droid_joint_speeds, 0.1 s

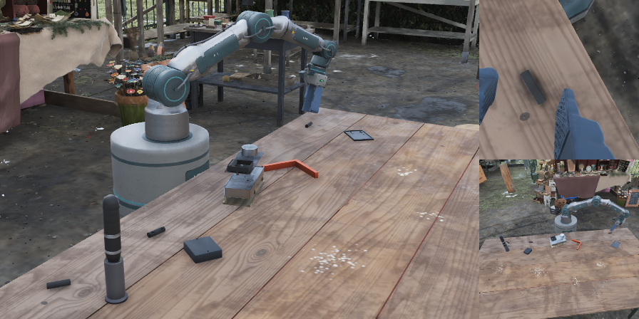R joints -66 60 54 1 84 21, 300 600 63, -14 -28 -95, -71 70 -10, 62. Torso joints 77. Base. Camera 1201 -1588 703, -46 82 -34, 87 49 1

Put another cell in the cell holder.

[-0.03, 0.24, -0.40, -0.03, 0.34, 0.73, 0.31, 0.000, 0.000, 0.000, 0.00]
